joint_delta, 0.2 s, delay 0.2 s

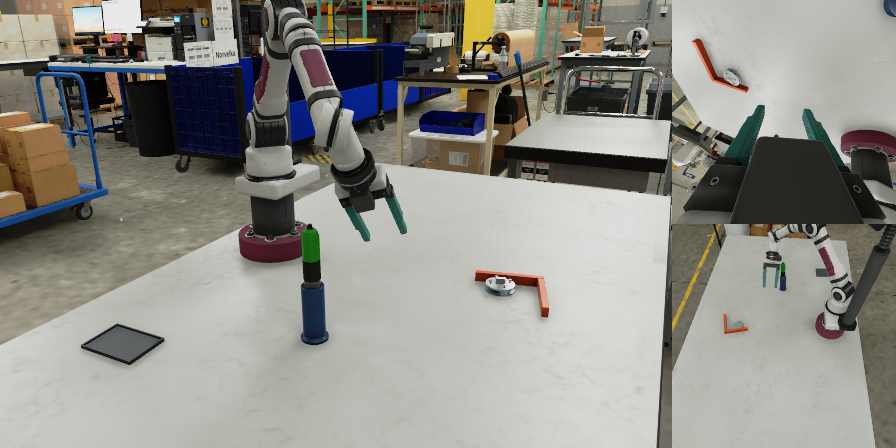R joints 39 36 92 4 87 -11, 357 -143 159, 6 55 -83, -91 -31 -27, 56. Camera 748 -943 504, -49 80 -35, 86 51 -3

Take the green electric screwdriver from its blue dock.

R517383588335385442500
